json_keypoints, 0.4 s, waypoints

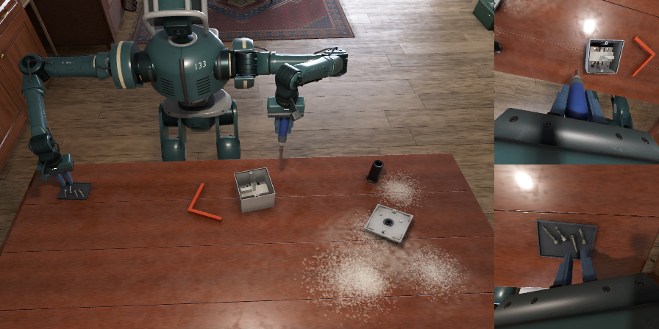R 326 -481 43, -1 0 -100, 26 -97 0, 16. L 338 333 296, 0 0 -100, -1 -100 0, 29. Base. Camera 1176 187 1121, -64 2 -77, 4 100 -1
{"right": {"points": [327.1, -481.5, 163.1, 321.3, -463.8, 43.1, 330.7, -498.8, 43.0]}, "left": {"points": [337.9, 333.3, 415.8, 337.4, 308.3, 295.9, 338.0, 357.4, 295.7]}, "base": [0.0, 0.0, 0.000]}

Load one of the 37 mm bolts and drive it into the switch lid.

{"right": {"points": [326.7, -480.9, 157.3, 321.3, -465.8, 37.3, 329.6, -496.9, 37.3]}, "left": {"points": [337.7, 333.2, 416.7, 337.4, 322.8, 296.7, 337.6, 342.8, 296.6]}}
